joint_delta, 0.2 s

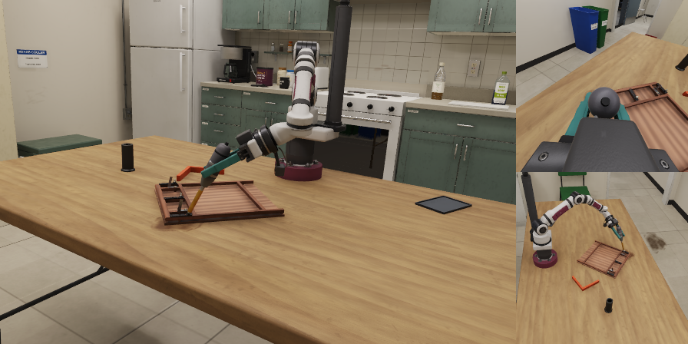R joints -26 59 70 -90 79 101, 567 42 138, 45 -74 -51, -86 -52 0, 35. Camera 1334 661 406, -82 -51 -26, -54 84 5

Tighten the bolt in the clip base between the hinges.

R500492504499501496490
